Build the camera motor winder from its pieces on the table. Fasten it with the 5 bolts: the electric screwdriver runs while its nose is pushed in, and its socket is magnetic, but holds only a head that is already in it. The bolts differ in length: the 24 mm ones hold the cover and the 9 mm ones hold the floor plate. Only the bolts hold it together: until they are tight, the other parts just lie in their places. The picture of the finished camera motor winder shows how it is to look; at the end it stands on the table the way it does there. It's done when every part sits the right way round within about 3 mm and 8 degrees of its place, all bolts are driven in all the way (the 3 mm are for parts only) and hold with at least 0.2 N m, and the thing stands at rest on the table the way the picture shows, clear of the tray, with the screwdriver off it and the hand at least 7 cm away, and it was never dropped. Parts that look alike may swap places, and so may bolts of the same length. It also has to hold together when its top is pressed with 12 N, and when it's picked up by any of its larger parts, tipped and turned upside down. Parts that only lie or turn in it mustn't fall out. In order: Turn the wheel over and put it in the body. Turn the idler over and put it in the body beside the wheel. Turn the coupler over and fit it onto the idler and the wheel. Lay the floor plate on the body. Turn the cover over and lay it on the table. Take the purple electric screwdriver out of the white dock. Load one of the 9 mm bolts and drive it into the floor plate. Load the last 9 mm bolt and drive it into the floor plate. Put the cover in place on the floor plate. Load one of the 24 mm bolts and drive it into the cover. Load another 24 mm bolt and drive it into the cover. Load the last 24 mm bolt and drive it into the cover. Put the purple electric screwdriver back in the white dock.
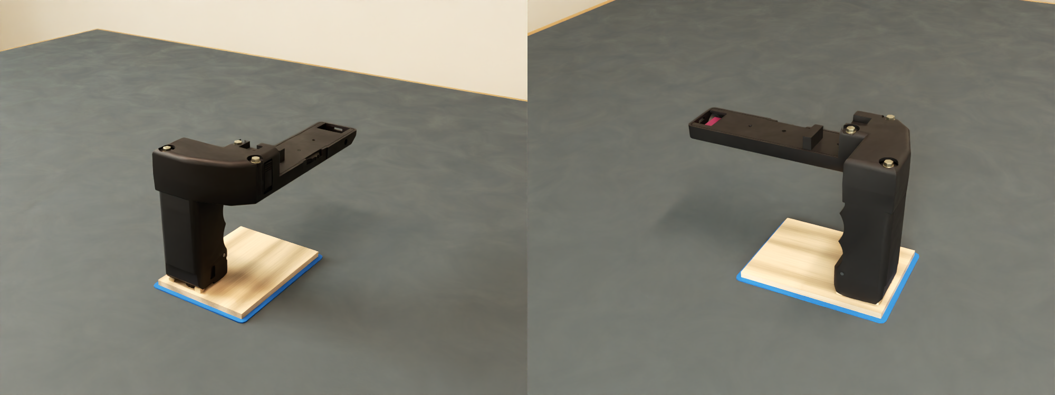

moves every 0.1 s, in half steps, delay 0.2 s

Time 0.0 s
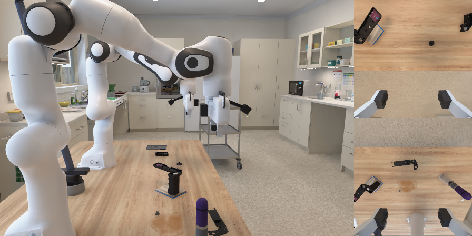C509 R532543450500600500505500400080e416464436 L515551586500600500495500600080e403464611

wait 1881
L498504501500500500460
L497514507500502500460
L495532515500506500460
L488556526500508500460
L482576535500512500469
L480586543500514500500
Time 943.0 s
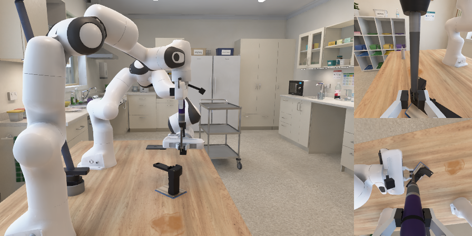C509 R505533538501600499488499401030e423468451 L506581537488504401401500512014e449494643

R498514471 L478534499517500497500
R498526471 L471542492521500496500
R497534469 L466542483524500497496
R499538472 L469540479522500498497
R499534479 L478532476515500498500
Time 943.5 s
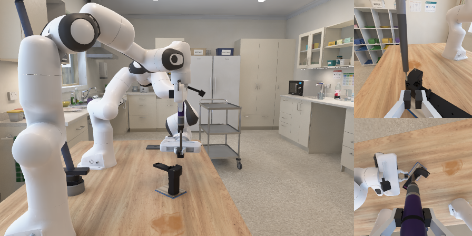C509 R505536531501600499488499401030e419466449 L501588538488514402401500512007e448492641

R499528487 L489526479
R499518494 L496520482503500501500
R501510497 L498518485e516518499
L498512489
L500508496
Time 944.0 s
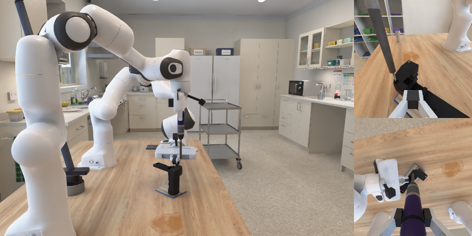C509 R505545526501600499488499401030e417466448 L497596533488525404401500512000e451493636

L500506500
L500504500
hold
hold
hold
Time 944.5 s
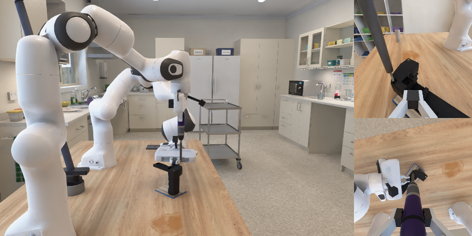C509 R505545526501600499488499401030e417466449 L496599531488526404401500512000e453495636

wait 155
R500500500
R500502500
R501504502
R503504501
R500504500
R500504500
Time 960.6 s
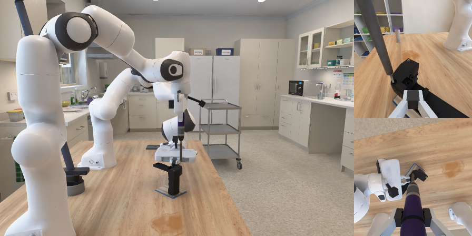C509 R505546527501600499488499401030e418466449 L496599531488526404401500512000e453495636

hold
R500502500
hold
hold
hold
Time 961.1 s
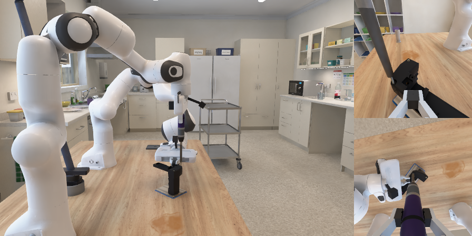C509 R505548527501600499488499401030e418466449 L496599531488526404401500512000e453495636

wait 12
R500502500
R500506500
R500508500
R500508500
R500506500
R500506500
